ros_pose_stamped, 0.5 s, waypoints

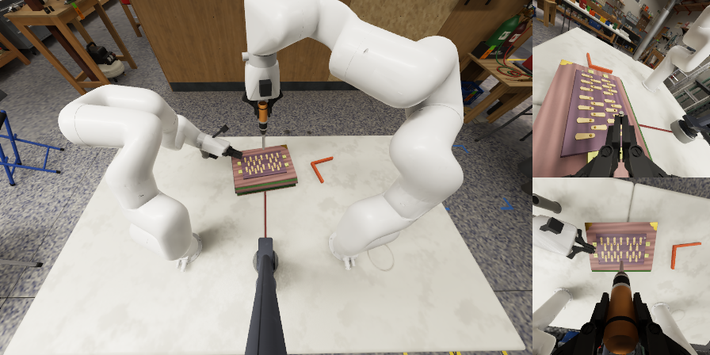R 425 4 406, -2 1 -100, 17 -99 -1, 31. L 435 128 159, -25 -93 -27, -86 9 49, 2. Camera -91 -1 794, 53 -1 -85, -1 -100 0
right_pose: {position: {x: 0.4247, y: 0.0044, z: 0.4064}, orientation: {x: -0.996, y: -0.086, z: 0.009, w: 0.004}}
right_gripper: {position: 0.0310}
left_pose: {position: {x: 0.4348, y: 0.1278, z: 0.1595}, orientation: {x: 0.635, y: -0.480, z: 0.227, w: 0.561}}
left_gripper: {position: 0.0019}

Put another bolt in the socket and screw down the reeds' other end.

right_pose: {position: {x: 0.4339, y: 0.0385, z: 0.4051}, orientation: {x: -0.996, y: -0.087, z: 0.009, w: 0.004}}
right_gripper: {position: 0.0000}
left_pose: {position: {x: 0.4366, y: 0.0649, z: 0.1562}, orientation: {x: 0.467, y: -0.591, z: 0.395, w: 0.527}}
left_gripper: {position: 0.0000}
